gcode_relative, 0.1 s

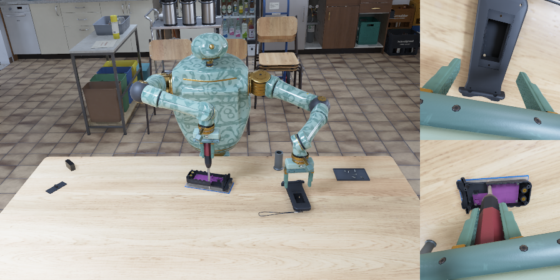R 454 1 182, -3 0 -100, -8 -100 0, 30. L 518 385 72, 0 0 -100, 9 -100 0, 90. Base. Camera 1936 128 1078, -87 -7 -48, -6 100 -4

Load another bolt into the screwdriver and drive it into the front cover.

T1 G91 G1 X0.0 Y0.0 Z0.0 A0.0 B0.0 C0.0 S0.0
